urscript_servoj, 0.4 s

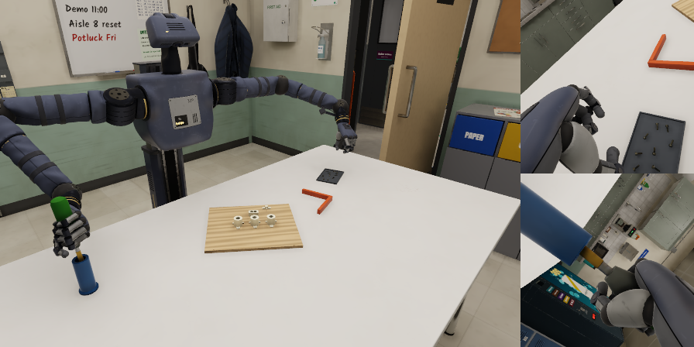R joints 62 103 -108 121 -57 -52 52, 431 -558 171, 61 -79 -6, 79 62 -4, 0, tips 36 62 104, 20 34 73, 6 33 73, -9 28 68, -21 28 69. L joints 85 89 -102 69 139 -57 -63, 450 588 121, -1 -18 -98, -90 43 -7, 28, tips 17 -17 108, 16 -76 108, 7 -44 74, -10 -41 66, -21 -39 59. Torso joints 656. Camera 1186 -616 624, -66 63 -41, 69 73 0
servoj([1.0744, 1.7928, -1.8892, 2.1178, -0.9864, -0.9132, 0.9062]) # right
rq_move(255) # right
set_thumb([0.036, 0.062, 0.104]) # right
set_index([0.020, 0.034, 0.073]) # right
set_middle([0.006, 0.033, 0.073]) # right
set_ring([-0.009, 0.028, 0.068]) # right
set_little([-0.021, 0.028, 0.069]) # right
servoj([1.4770, 1.5576, -1.7848, 1.2028, 2.4288, -0.9864, -1.0932]) # left
rq_move(181) # left
set_thumb([0.017, -0.017, 0.108]) # left
set_index([0.016, -0.076, 0.108]) # left
set_middle([0.007, -0.044, 0.074]) # left
set_ring([-0.010, -0.041, 0.066]) # left
set_little([-0.021, -0.039, 0.059]) # left
set_torso([0.656])

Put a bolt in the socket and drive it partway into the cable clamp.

servoj([1.0980, 1.9656, -1.6692, 2.2501, -0.7780, -0.7113, 0.7641]) # right
set_thumb([0.034, 0.065, 0.102]) # right
set_index([0.020, 0.045, 0.058]) # right
set_middle([0.005, 0.044, 0.053]) # right
set_ring([-0.011, 0.043, 0.053]) # right
set_little([-0.021, 0.039, 0.044]) # right
servoj([1.4260, 1.7876, -1.6321, 1.6086, 1.9280, -0.6863, -0.2458]) # left
rq_move(236) # left
set_thumb([0.017, -0.030, 0.107]) # left
set_index([0.018, -0.061, 0.108]) # left
